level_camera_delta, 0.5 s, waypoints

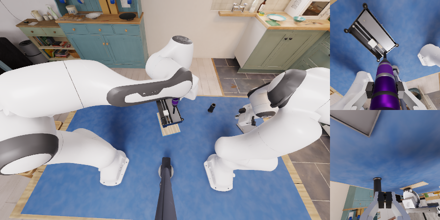R 559 782 456, -46 86 21, -56 -10 -82, 3. L 57 472 401, 0 100 -1, 89 0 -45, 37. Camera 901, 0 83 55, 100 0 0

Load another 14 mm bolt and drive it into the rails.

R312445538528481553503 L584478583500500500463
